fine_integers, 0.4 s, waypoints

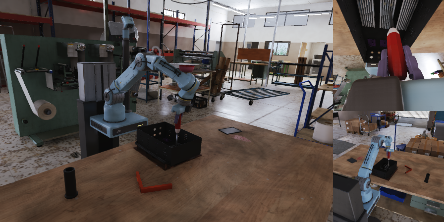R 657 11 216, -20 -5 -98, 25 -97 0, 27. Base. Camera 1338 -778 559, -67 69 -28, 70 71 4
65748,1149,21634,30721,3946,-3267,2674,0,0,0

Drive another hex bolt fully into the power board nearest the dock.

51858,-356,22476,30737,3944,-3251,25,0,-7,0
